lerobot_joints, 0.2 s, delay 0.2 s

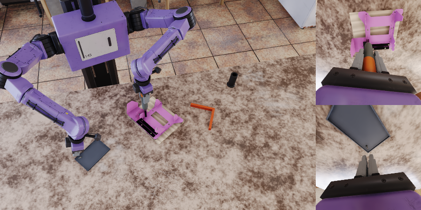R joints 118 35 44 91 77 89 -65, 545 -272 829, -1 -28 -96, 99 -11 2, 8. L joints 119 36 71 105 81 99 130, 467 108 942, 1 0 -100, 99 11 1, 30. Torso joints 656. Base. Camera 1162 -136 1932, -52 24 -82, 41 91 0
{"right_j1.pos": 118.0, "right_j2.pos": 34.6, "right_j3.pos": 44.2, "right_j4.pos": 91.1, "right_j5.pos": 76.8, "right_j6.pos": 89.0, "right_j7.pos": -64.5, "right_grip.pos": 9, "left_j1.pos": 118.5, "left_j2.pos": 36.2, "left_j3.pos": 70.5, "left_j4.pos": 105.5, "left_j5.pos": 80.8, "left_j6.pos": 99.4, "left_j7.pos": 130.0, "left_grip.pos": 31, "t1.pos": 655.7, "forward.pos": 0.0, "left.pos": 0.0, "turn_left.pos": 0.0}

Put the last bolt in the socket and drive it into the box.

{"right_j1.pos": 114.3, "right_j2.pos": 31.9, "right_j3.pos": 42.1, "right_j4.pos": 90.0, "right_j5.pos": 73.4, "right_j6.pos": 85.4, "right_j7.pos": -68.1, "right_grip.pos": 10, "left_j1.pos": 118.0, "left_j2.pos": 36.2, "left_j3.pos": 70.3, "left_j4.pos": 105.5, "left_j5.pos": 80.7, "left_j6.pos": 98.9, "left_j7.pos": 130.2, "left_grip.pos": 0, "t1.pos": 655.4, "forward.pos": 0.1, "left.pos": 0.0, "turn_left.pos": 0.0}
